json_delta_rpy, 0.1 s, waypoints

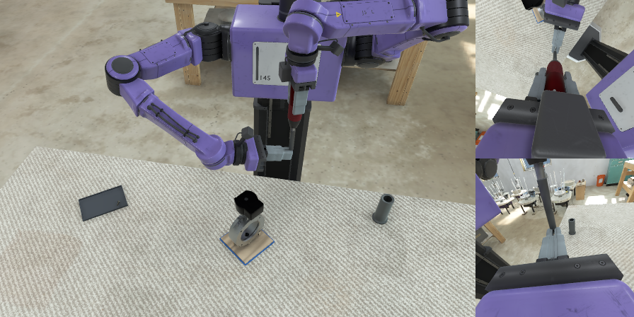R 384 21 262, -26 95 -19, 96 26 0, 3. L 382 32 434, -1 0 -100, -96 -28 1, 35. Camera 1136 -5 1008, -69 -10 -72, -12 99 -3

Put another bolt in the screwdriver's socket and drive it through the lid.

{"right": {"position": {"x": -0.1, "y": -0.8, "z": -0.3}, "rotation": {"roll": 0.1, "pitch": -0.1, "yaw": 0.1}, "grip": 0.00}, "left": {"position": {"x": -0.6, "y": 1.1, "z": 1.3}, "rotation": {"roll": 0.5, "pitch": 0.1, "yaw": 0.1}, "grip": 0.00}}
